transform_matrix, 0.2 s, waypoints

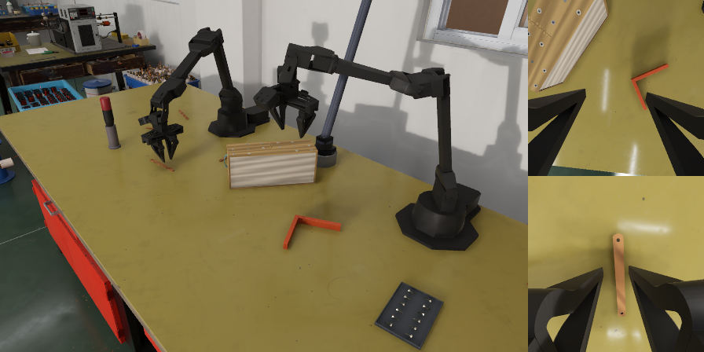R 457 -338 41, 2 1 -100, 99 15 2, 28. L 322 138 262, -9 -4 -99, -4 100 -4, 66. Camera 1002 781 664, -58 -64 -50, -74 67 1
right matrix: -0.152 0.988 0.017 0.457 0.988 0.151 0.013 -0.338 0.010 0.019 -1.000 0.041; gripper: 0.028
left matrix: -0.995 -0.037 -0.094 0.322 -0.033 0.998 -0.045 0.138 0.096 -0.041 -0.995 0.262; gripper: 0.066

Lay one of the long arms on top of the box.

right matrix: -0.152 0.988 0.017 0.458 0.988 0.151 0.013 -0.338 0.010 0.019 -1.000 0.039
